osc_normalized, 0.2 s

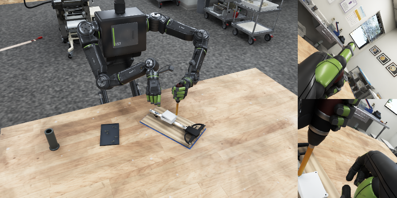R 550 31 117, 31 2 -95, 88 -39 28, 1, tips 18 35 107, 19 59 108, 6 43 74, -10 40 66, -21 39 59. L 595 54 249, -1 -99 12, -100 -1 -9, 0, tips 68 -94 80, 21 -41 79, 5 -34 71, -11 -33 69, -29 -45 76. Base. Camera 1403 -379 907, -73 30 -62, 38 93 1

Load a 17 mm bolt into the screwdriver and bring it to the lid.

[0.000, 0.000, 0.000, 0.000, 0.000, 0.000, 0.98, 0.000, 0.000, 0.000, 0.000, 0.000, 0.000, 0.000, 0.000, 0.000, 0.000, 0.000, 0.000, 0.000, 0.000, 0.000, 0.000, 0.000, 0.000, 0.000, 0.000, 0.000, 1.00, 0.000, 0.000, 0.000, 0.000, 0.000, 0.000, 0.000, 0.000, 0.000, 0.000, 0.000, 0.000, 0.000, 0.000, 0.000, 0.000, 0.000, 0.000]
